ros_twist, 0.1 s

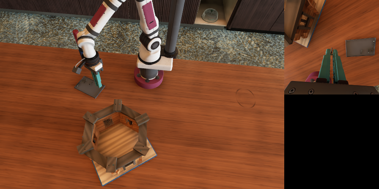R 204 -220 179, 12 4 -99, -54 -83 -10, 6. Camera 707 46 936, -53 -6 -85, -12 99 0

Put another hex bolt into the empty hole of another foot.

twist: {linear: {x: 0.125, y: 0.109, z: 0.098}, angular: {x: 0.36, y: 0.59, z: -0.06}}
gripper: {position: 0.000}
